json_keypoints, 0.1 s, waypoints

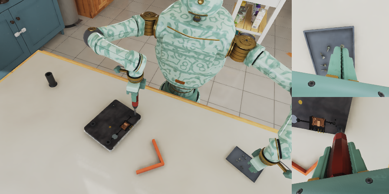R 484 -146 949, 0 0 -100, -98 -18 0, 30. L 531 451 798, 0 0 -100, 74 -67 0, 2. Base. Camera 1017 98 1671, -59 -21 -78, -39 92 4
{"right": {"points": [484.0, -146.4, 1069.5, 508.1, -142.0, 949.4, 459.2, -150.7, 949.6]}, "left": {"points": [530.4, 451.0, 918.4, 538.8, 443.3, 798.4, 522.4, 458.2, 798.3]}, "base": [0.0, 0.0, 0.000]}

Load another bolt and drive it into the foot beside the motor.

{"right": {"points": [484.4, -146.7, 1065.1, 503.6, -143.3, 945.1, 464.5, -150.0, 945.2]}, "left": {"points": [538.7, 405.1, 949.1, 546.7, 385.5, 830.3, 532.6, 405.1, 828.6]}, "base": [0.0, 0.4, 0.000]}
